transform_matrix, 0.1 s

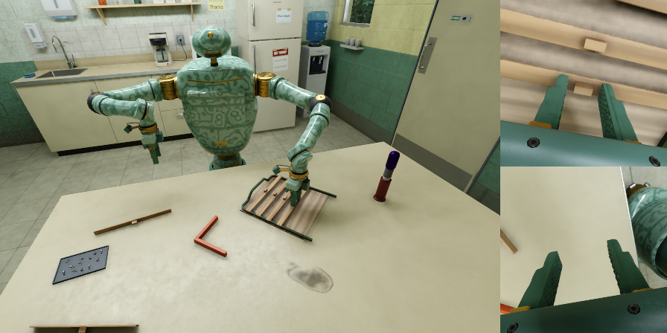R 429 -237 172, 0 -1 -100, -98 -17 1, 50. L 563 342 34, 0 0 -100, -84 55 0, 34. Base. Camera 1297 188 692, -83 -3 -55, -1 100 -3
right matrix: 0.174 -0.985 -0.005 0.429 -0.985 -0.173 -0.005 -0.237 0.004 0.006 -1.000 0.172; gripper: 0.050
left matrix: -0.549 -0.836 0.005 0.563 -0.836 0.549 0.004 0.342 -0.006 -0.002 -1.000 0.034; gripper: 0.034
base: 0.000 0.000 0.000

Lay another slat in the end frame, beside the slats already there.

right matrix: 0.173 -0.985 -0.005 0.429 -0.985 -0.173 -0.005 -0.237 0.004 0.006 -1.000 0.172
left matrix: -0.551 -0.835 0.004 0.564 -0.835 0.551 0.005 0.342 -0.007 -0.001 -1.000 0.040
